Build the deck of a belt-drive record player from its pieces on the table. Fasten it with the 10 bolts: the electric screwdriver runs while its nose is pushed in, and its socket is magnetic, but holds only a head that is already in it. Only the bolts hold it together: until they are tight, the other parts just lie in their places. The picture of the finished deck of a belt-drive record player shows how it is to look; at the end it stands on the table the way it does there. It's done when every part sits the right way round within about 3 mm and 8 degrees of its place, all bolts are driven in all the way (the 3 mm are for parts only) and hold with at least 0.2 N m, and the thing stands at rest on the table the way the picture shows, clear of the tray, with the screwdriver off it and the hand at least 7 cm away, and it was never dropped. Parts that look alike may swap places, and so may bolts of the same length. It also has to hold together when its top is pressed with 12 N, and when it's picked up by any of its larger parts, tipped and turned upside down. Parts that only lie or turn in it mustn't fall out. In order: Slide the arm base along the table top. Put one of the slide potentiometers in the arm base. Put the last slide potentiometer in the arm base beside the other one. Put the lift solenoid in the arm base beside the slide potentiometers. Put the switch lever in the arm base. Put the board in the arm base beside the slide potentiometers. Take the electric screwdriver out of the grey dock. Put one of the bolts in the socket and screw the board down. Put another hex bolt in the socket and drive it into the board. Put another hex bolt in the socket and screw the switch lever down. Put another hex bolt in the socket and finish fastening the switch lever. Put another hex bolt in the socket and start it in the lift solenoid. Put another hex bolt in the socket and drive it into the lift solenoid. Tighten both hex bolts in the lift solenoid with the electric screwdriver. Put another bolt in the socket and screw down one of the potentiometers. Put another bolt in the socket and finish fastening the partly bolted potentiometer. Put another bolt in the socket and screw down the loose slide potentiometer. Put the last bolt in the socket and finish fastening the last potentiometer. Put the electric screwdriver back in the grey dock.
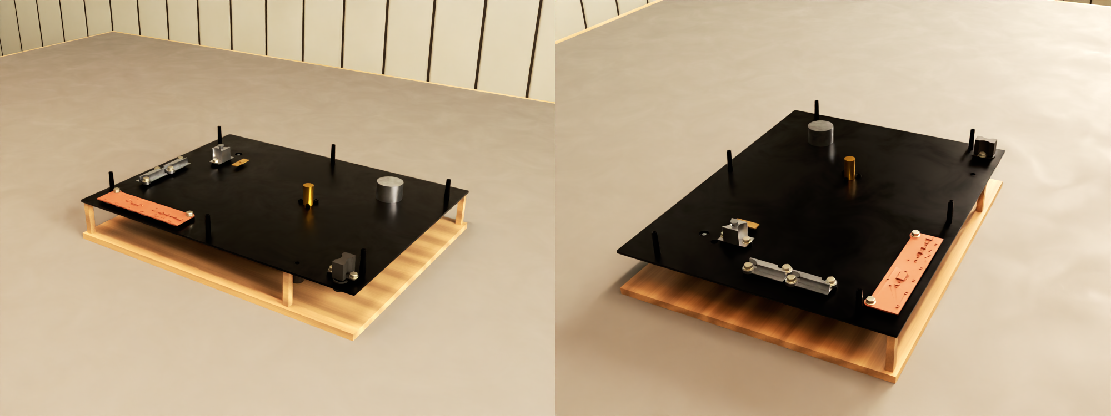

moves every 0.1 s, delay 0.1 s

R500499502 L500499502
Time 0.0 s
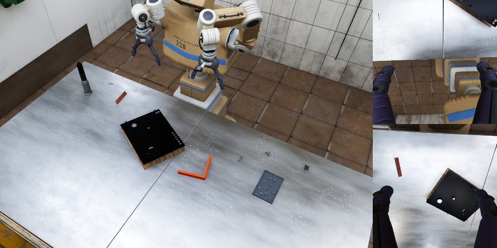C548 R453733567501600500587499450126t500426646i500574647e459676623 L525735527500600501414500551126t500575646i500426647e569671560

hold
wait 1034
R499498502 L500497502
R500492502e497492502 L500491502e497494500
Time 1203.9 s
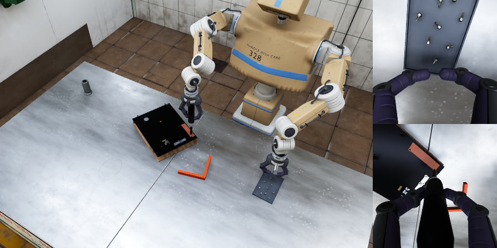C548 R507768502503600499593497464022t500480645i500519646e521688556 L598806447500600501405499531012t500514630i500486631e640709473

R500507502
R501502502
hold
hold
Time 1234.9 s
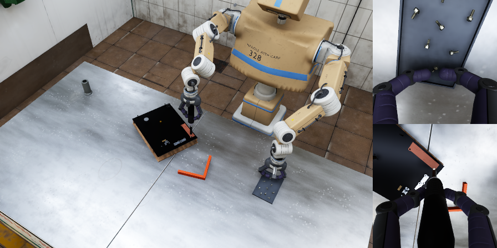C548 R507767502503600499593497464022t500480645i500519646e524690554 L598814447500600500404500528010t500514630i500487631e638715474

L501500502
hold
L501500502
L501500502
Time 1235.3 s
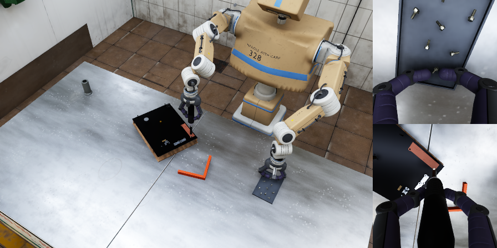C548 R507767502503600499593497464022t500480645i500519646e524690554 L598815447500600500404500528010t500514630i500487630e638716474

L501498502
hold
R501498503
hold
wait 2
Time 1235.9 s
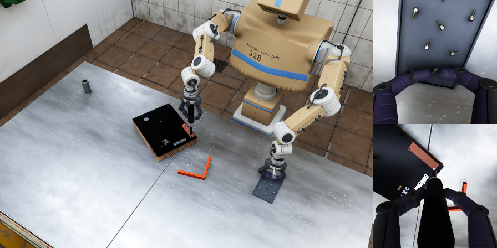C548 R507767502503600499593497464022t500480645i500519646e524691554 L598815447500600500404500528010t500514630i500487630e638715474

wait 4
Lt500496500i500505500
hold
Lt500496500i500505500
Lt500497500i500505500
L501499501t500497500i500505500
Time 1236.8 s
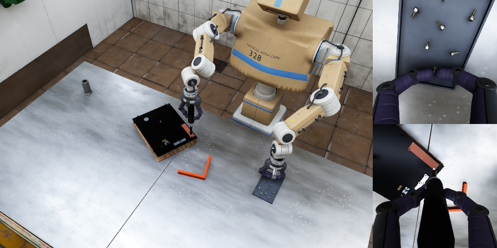C548 R507767502503600499593497464022t500480645i500519646e524691554 L598815447500600500404500528000t500509630i500492630e638715474

Lt500497500
Lt500501500i500501500
Lt500499499i500503498
hold
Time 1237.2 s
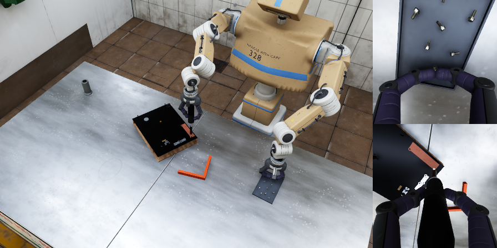C548 R507767502503600499593497464022t500480645i500519646e524691554 L598815447500600500404500528000t500508630i500494630e638716474

Lt500498499
hold
hold
hold
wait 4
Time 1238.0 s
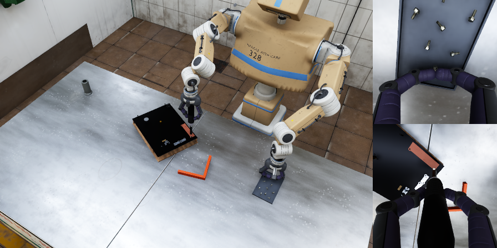C548 R507767502503600499593497464022t500480645i500519646e524691554 L598815447500600500404500528000t500508630i500494630e638716474

L501500502
L501499502
hold
hold
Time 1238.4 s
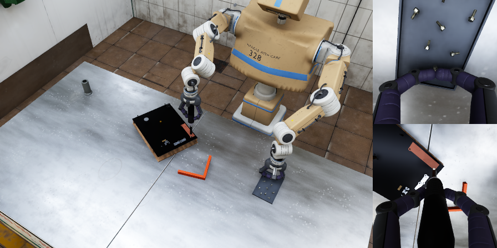C548 R507767502503600499593497464022t500480645i500519646e524691554 L598815447500600500404500528000t500508630i500494630e638716474

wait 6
L501498502t500497499i500504498
L500489502t500496497i500507496
L500480502t500495497i500508496
L501478503
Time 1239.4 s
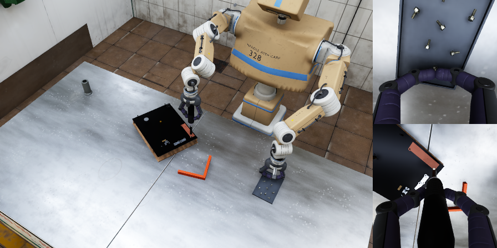C548 R507767501503600499593497464022t500480645i500519646e524691554 L598812447500600500404500528000t500508630i500494630e639713473

L501481503
L501488502
Li500508495
hold
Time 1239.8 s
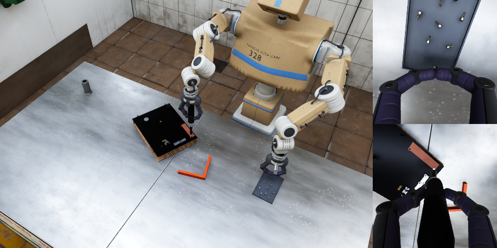C548 R507767502503600499593497464022t500480645i500519646e524691554 L598806448500600500404500528000t500508630i500494631e640709473

hold
hold
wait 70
L500498503500497500500
L499497505500489500500
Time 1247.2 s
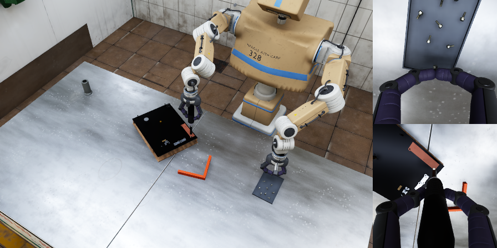C548 R507767502503600499593497464022t500480645i500519646e524691554 L598806448500600500404500527000t500508630i500494631e640710473

L497497507500479500500
L495496509500469500500
L493496511500461500500
L492496511500457500500
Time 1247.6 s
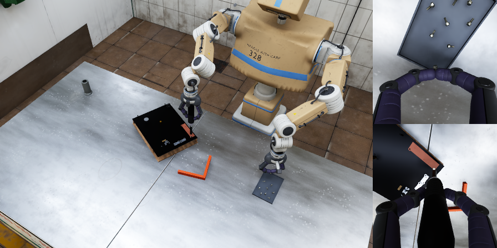C548 R507767502503600499593497464022t500480645i500519646e524691554 L596805450500600500401500485000t500508630i500494631e640711473

L492496511500457500500
L492495512500456500500
L492495512500456500500e492502504
L492495513500456500500e490497504
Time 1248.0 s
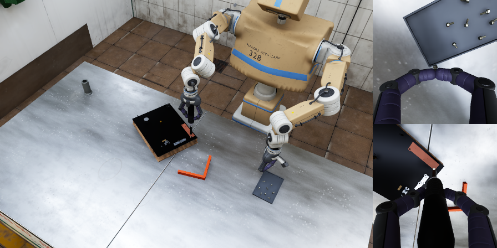C548 R507767502503600499593497464022t500480645i500519646e524691554 L592804454500600500430500428000t500508630i500494631e639713473

L491494512500455500500e490496504
Re502503498 L491494511500455500500e490498505
L492495511501455500500e490499505
L491494512500455500500e489496506
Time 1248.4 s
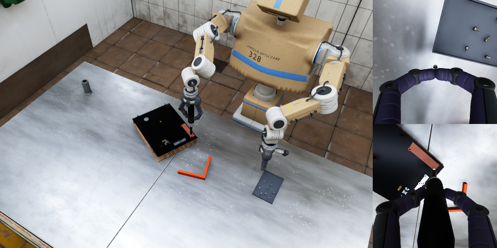C548 R507766501503600499593497464022t500480645i500519646e524691554 L588802458499600500489500401000t500508630i500494631e636711475

Re501503498 L493498514500457500500e490500505
L492495512500456500500e490498506
Rt500528486 L492496512500455500500e489499506
Re501503498 L492497512500456500500e489501506
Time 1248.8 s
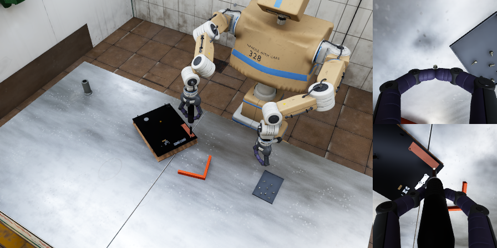C548 R507767502503600499593497464022t500480645i500519646e524691554 L585801463500600499551499414000t500508630i500494631e633710476

L491495511500455500500e489499506
Re501501498 L492495512500455500500e490499506
L493497513500455500500e491501506
L492494511500455501500e490497506
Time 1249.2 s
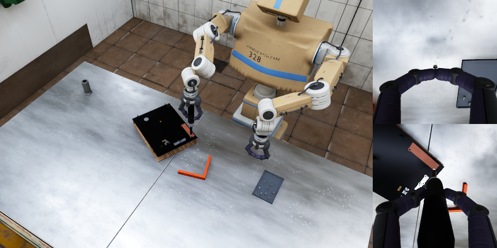C548 R507766501503600499593497464022t500480645i500519646e524691554 L581800468501600499593499464000t500508630i500494631e629709479

L494498510501457500500
L492496510501458501500e491500506
L493499511502463501500
L492496510503466502500
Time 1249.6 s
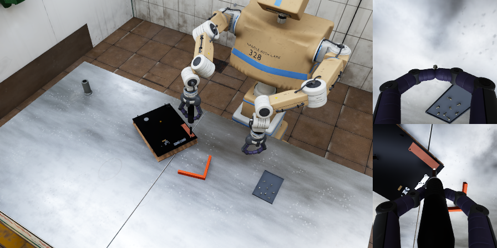C548 R507767502503600499593497464022t500480645i500519646e524690554 L578799472500600501597500523000t500508630i500494631e627710480

L493497510505470503500e500504500
L493496511506473504500
R502497503 L492496511507477505500e505501497
R504494504 L493497511508481505500
